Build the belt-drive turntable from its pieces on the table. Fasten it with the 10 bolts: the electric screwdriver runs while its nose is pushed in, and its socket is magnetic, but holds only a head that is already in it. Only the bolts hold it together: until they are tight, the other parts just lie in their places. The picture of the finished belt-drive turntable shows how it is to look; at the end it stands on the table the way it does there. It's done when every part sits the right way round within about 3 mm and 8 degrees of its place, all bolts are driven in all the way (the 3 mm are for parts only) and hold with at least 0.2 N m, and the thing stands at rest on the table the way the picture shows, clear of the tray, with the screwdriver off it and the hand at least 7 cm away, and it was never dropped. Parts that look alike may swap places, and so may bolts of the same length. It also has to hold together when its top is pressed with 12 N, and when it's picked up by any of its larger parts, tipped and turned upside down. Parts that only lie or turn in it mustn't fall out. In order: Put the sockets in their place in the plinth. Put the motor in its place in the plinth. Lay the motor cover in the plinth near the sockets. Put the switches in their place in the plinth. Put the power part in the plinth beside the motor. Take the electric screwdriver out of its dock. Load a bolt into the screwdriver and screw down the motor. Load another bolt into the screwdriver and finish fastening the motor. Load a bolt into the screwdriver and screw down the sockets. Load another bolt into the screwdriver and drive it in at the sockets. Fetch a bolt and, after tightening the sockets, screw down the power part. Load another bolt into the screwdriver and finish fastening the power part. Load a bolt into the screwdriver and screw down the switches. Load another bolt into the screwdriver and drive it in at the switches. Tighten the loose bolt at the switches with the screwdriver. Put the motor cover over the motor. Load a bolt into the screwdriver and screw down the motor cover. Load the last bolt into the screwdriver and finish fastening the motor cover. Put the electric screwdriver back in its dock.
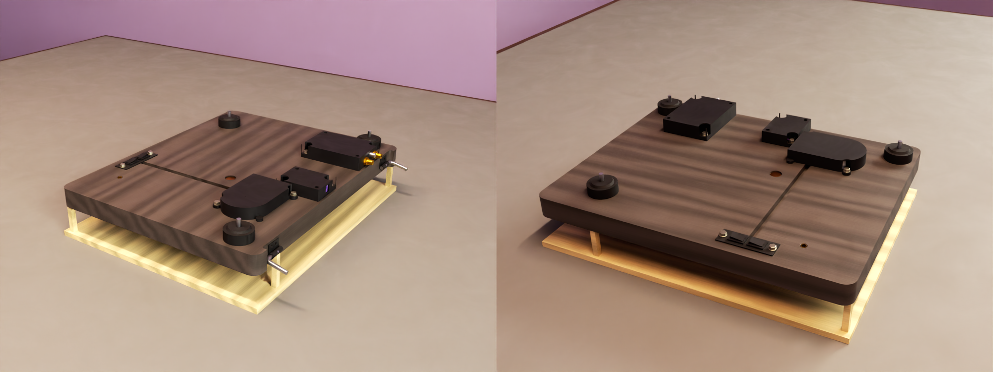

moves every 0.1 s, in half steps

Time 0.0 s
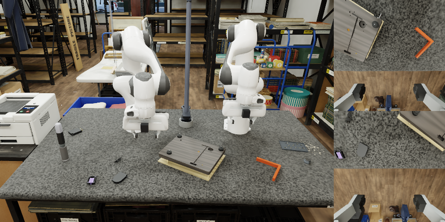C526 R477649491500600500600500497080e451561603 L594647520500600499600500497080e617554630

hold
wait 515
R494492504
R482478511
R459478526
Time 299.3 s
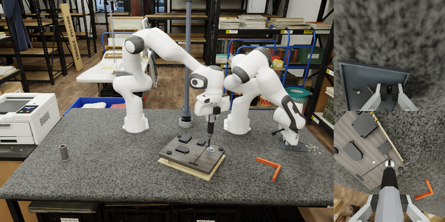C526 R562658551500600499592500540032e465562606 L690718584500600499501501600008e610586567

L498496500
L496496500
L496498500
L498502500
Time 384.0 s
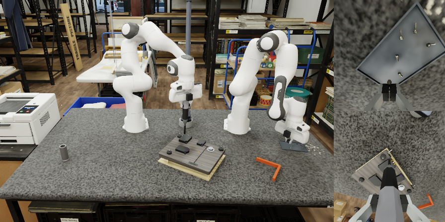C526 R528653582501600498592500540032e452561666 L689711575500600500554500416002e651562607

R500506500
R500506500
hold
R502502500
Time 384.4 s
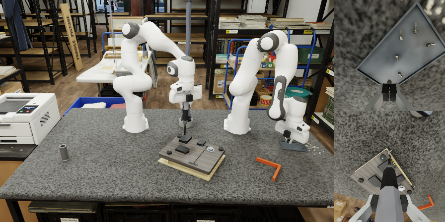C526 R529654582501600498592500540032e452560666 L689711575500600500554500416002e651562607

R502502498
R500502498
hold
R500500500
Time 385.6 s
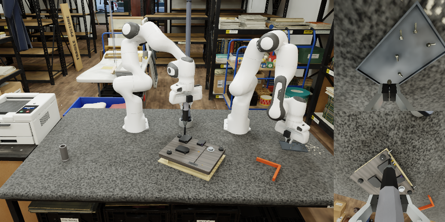C526 R529655582501600498592500540032e452560665 L689711575500600500554500416002e651562607

hold
hold
hold
hold
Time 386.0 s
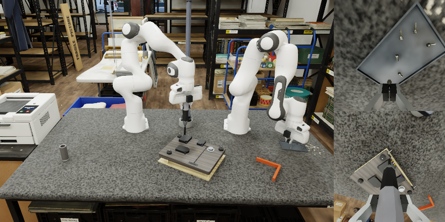C526 R529655582501600498592500540032e452560665 L689711575500600500554500416002e651562607

hold
hold
hold
hold
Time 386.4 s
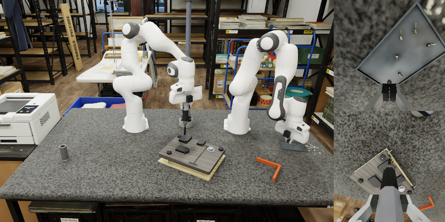C526 R529655582501600498592500540032e452560665 L689711575500600500554500416002e651562607

R500500500
hold
hold
hold
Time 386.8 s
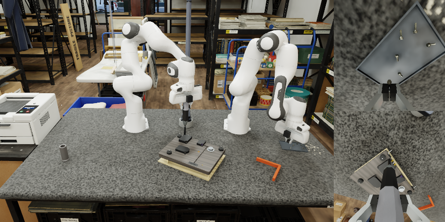C526 R529655582501600498592500540032e452560665 L689711575500600500554500416002e651562607

hold
hold
hold
hold
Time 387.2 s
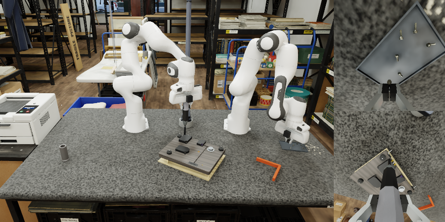C526 R529655582501600498592500540032e452560665 L689711575500600500554500416002e651562607

hold
hold
R500506500
R498510500
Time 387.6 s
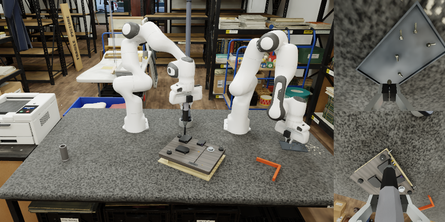C526 R529656582501600498592500540032e453560664 L689711575500600500554500416002e651562607

R498512498
R498510498
hold
R500506500
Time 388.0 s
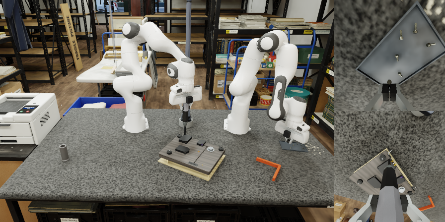C526 R528656582501600499592500540032e453560664 L689711575500600500554500416002e651562607

hold
R500508502
hold
hold
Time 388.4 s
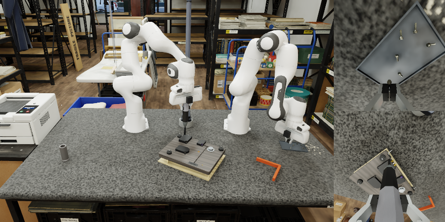C526 R529657582501600498592500540032e453560664 L689711575500600500554500416002e651562607

R500506500
hold
hold
hold
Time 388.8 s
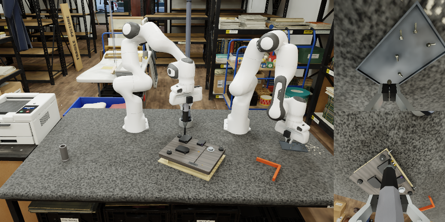C526 R529657582501600498592500540032e453560664 L689711575500600500554500416002e651562607

hold
R500506502
R500506502
hold
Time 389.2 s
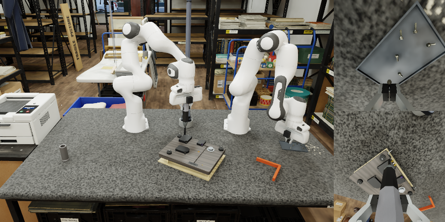C526 R529657582501600498592500540032e453560664 L689711575500600500554500416002e651562607

hold
hold
R498506500
hold
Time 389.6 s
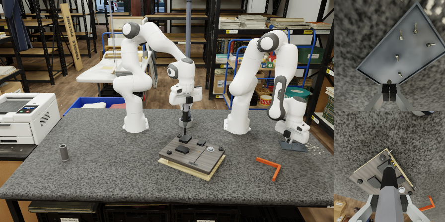C526 R529657582501600498592500540032e453560664 L689711575500600500554500416002e651562607

hold
hold
hold
R500506502
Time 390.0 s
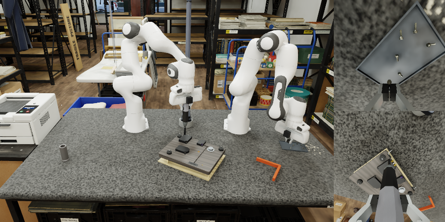C526 R529657582501600498592500540032e453560664 L689711575500600500554500416002e651562607

R500508502
hold
hold
R500506500
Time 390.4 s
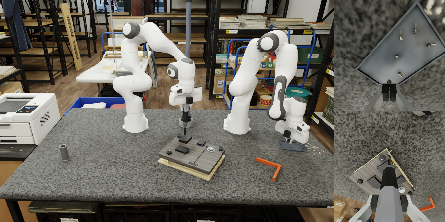C526 R529657582501600498592500540033e453560664 L689711575500600500554500416002e651562607

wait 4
R500508502
hold
hold
R500506500
hold
hold
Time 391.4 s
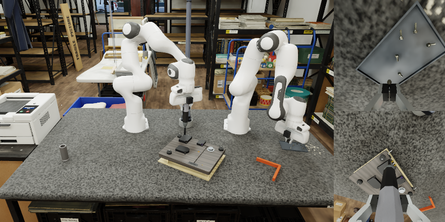C526 R529657582500600498592500540033e453560663 L689711575500600500554500416002e651562607

hold
hold
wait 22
R500504500 L500496500
R500490500 L500482498
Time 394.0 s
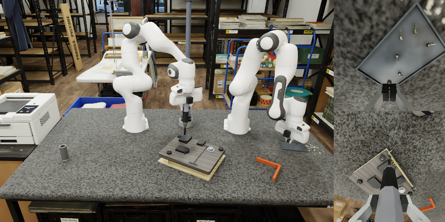C526 R529657582500600498592500540033e453560663 L689710575500600500554500416002e650561607

R502472500 L500464496
R502446500 L489446480502496496500
R502416500 L476438463504490494500
R500400498 L469446445508484490500
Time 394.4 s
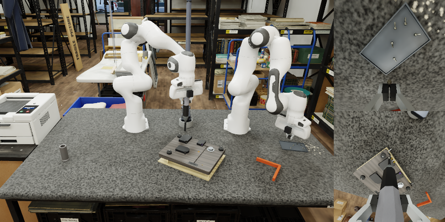C526 R529645582501600498592500540033e451561668 L686699570503600502558500419002e640557615

R498398496 L469464435511476487500
R500400490e497508516 L469476433513472485500
R505402486 L471480433513472485500
R515404471 L467482437515472485500
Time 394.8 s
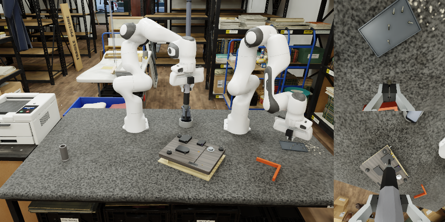C526 R529625580501600498592500540033e449563671 L680694556512598513574500432002e636556615

R522408453 L461482438517470485500
R529422433 L455482442517470487500
R536438418 L452484448520470489500
R540460410 L446486455520472489500
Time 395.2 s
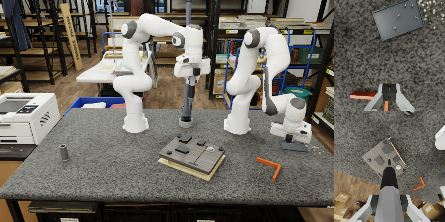C526 R536610566500600498592501540033e454558658 L670690544516594529587500451002e635557609

R542474406 L440486461522472489500
R544488408 L434482467522470491500
R544494410498500498500 L431480475522470493500
R542496410 L431482479522470495500
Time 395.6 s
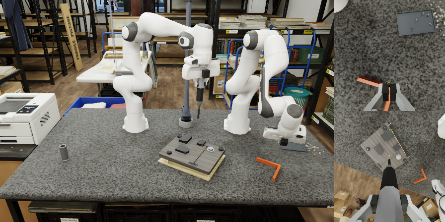C526 R544608549500600498592501540033e459555635 L658687539515589544595500469002e634559602

R538494404 L431486481524470495500
R537494402 L429486483524470497500
R540494404 L425486488524470499500
R538496410 L425486490524470499500
